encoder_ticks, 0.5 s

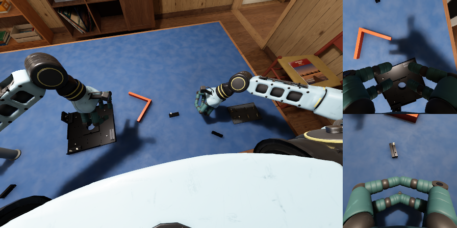R joints 28 75 -56 117 92 -47 40, 388 -202 806, 12 56 -82, 98 -22 0, 0, tips 19 -5 108, 19 5 108, -19 4 107, -19 -4 107. L joints 53 58 -58 122 84 -92 39, 383 175 910, -7 -20 -98, -94 33 0, 26, tips 19 21 109, 19 -21 109, -19 -21 109, -19 21 109. Torso joints 680. Base. Camera 113 -14 1359, 43 -10 -90, -22 -97 0
2362,2898,1408,3377,3092,1516,2498,0,19,-5,108,19,5,108,-19,4,107,-19,-4,107,2655,2713,1393,3439,3004,999,2490,26,19,21,109,19,-21,109,-19,-21,109,-19,21,109,680,0,0,2048

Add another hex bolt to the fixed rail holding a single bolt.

2383,2783,1409,3293,3183,1444,2307,0,19,-1,105,19,-3,102,-19,-2,102,-19,2,102,2655,2713,1394,3440,3005,1000,2490,25,19,21,109,19,-21,109,-19,-21,109,-19,21,109,680,0,0,2048
